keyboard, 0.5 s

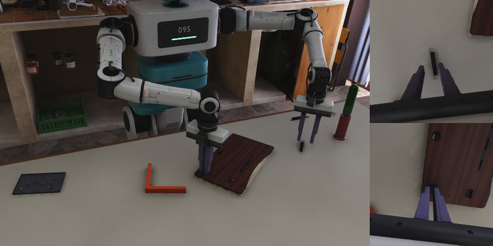R 83 743 928, 0 100 0, 85 0 -53, 9. L 481 731 1107, 0 100 -1, -93 1 36, 35. Base. Camera 774, 1 52 85, 100 -2 0

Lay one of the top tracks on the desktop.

R> a25 r33 w4 e5 z40 L> f8 w17 x1
